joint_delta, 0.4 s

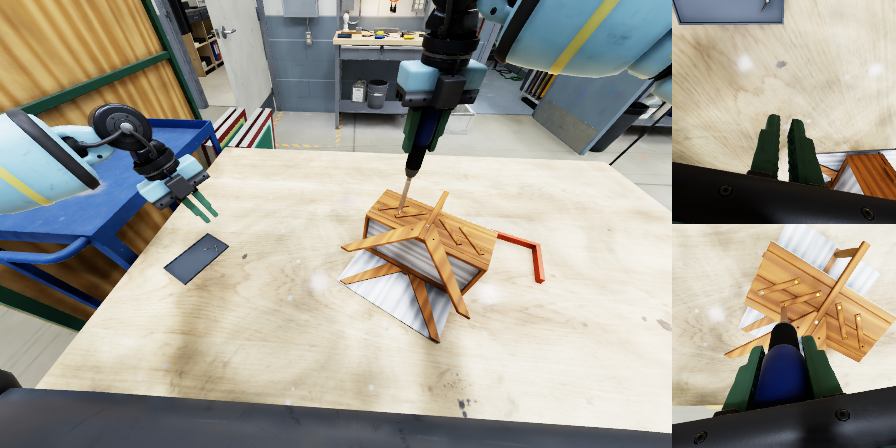R joints 138 20 -94 70 -73 100 40, 580 -125 344, 0 0 -100, 17 -99 0, 34. L joints 113 58 -83 92 -78 84 83, 536 314 182, 0 -29 -96, 76 -63 19, 10. Torso joints 403. Base. Head 3 48. Camera 194 4 547, 67 4 -74, 5 -100 0

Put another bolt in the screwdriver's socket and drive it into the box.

R504500502499501503500490 L513492451464459495719501 T498 B500500500
